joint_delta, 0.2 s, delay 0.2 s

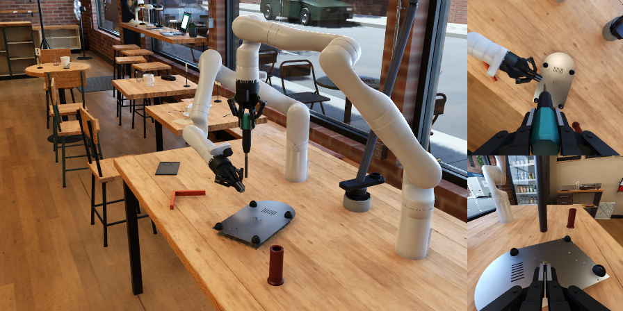R joints -35 62 -37 107 -40 52 141, 436 -129 880, -17 91 -37, 99 17 -4, 2. L joints 35 40 -37 44 23 101 77, 429 -88 1128, 0 0 -100, -68 73 0, 27. Camera 1146 1254 1576, -42 -84 -35, -90 44 0

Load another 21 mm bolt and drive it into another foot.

R503515479514488470531498 L501500500498500502500490
